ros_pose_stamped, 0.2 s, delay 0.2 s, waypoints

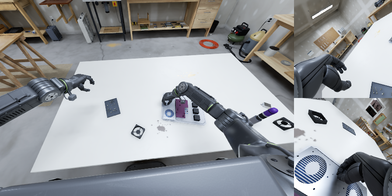R 534 -198 787, -4 -5 -100, 29 96 -6, 3, tips 12 32 105, 20 47 105, 5 48 105, -8 36 46, -18 35 42. L 541 260 1025, 31 -15 -94, -85 40 -34, 28, tips 13 -19 105, 20 -60 105, 5 -60 105, -8 -34 55, -17 -33 50. Base. Head -6 54. Camera 127 -7 1449, 58 -6 -81, -10 -99 0
right_pose: {position: {x: 0.5336, y: -0.1979, z: 0.7874}, orientation: {x: -0.147, y: -0.989, z: 0.030, w: 0.017}}
right_gripper: {position: 0.0031}
right_thumb: {thumb_x: 0.0121, thumb_y: 0.0317, thumb_z: 0.1048}
right_index: {index_x: 0.0197, index_y: 0.0469, index_z: 0.1052}
right_middle: {middle_x: 0.0051, middle_y: 0.0479, middle_z: 0.1049}
right_ring: {ring_x: -0.0083, ring_y: 0.0358, ring_z: 0.0465}
right_little: {little_x: -0.0182, little_y: 0.0352, little_z: 0.0423}
left_pose: {position: {x: 0.5409, y: 0.2598, z: 1.0253}, orientation: {x: -0.527, y: 0.832, z: -0.147, w: 0.092}}
left_gripper: {position: 0.0285}
left_thumb: {thumb_x: 0.0126, thumb_y: -0.0187, thumb_z: 0.1047}
left_index: {index_x: 0.0202, index_y: -0.0595, index_z: 0.1053}
left_middle: {middle_x: 0.0051, middle_y: -0.0600, middle_z: 0.1052}
left_ring: {ring_x: -0.0083, ring_y: -0.0339, ring_z: 0.0552}
left_little: {little_x: -0.0175, little_y: -0.0329, little_z: 0.0499}
base: {forward: 0.0000, left: 0.0000, turn_left: 0.000}
head: {pan: -0.104, tilt: 0.942}

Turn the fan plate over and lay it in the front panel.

right_pose: {position: {x: 0.5335, y: -0.1979, z: 0.7839}, orientation: {x: -0.151, y: -0.988, z: 0.027, w: 0.018}}
right_gripper: {position: 0.0000}
right_thumb: {thumb_x: 0.0145, thumb_y: 0.0476, thumb_z: 0.0988}
right_index: {index_x: 0.0181, index_y: 0.0388, index_z: 0.1024}
right_middle: {middle_x: 0.0048, middle_y: 0.0423, middle_z: 0.1019}
right_ring: {ring_x: -0.0084, ring_y: 0.0359, ring_z: 0.0463}
right_little: {little_x: -0.0176, little_y: 0.0344, little_z: 0.0430}
left_pose: {position: {x: 0.5408, y: 0.2598, z: 1.0253}, orientation: {x: -0.527, y: 0.832, z: -0.147, w: 0.092}}
left_thumb: {thumb_x: 0.0127, thumb_y: -0.0191, thumb_z: 0.1042}
left_index: {index_x: 0.0202, index_y: -0.0596, index_z: 0.1053}
left_middle: {middle_x: 0.0050, middle_y: -0.0604, middle_z: 0.1055}
left_ring: {ring_x: -0.0084, ring_y: -0.0343, ring_z: 0.0551}
left_little: {little_x: -0.0171, little_y: -0.0330, little_z: 0.0499}
base: {forward: 0.0000, left: 0.0008, turn_left: 0.000}
head: {pan: -0.106, tilt: 0.955}
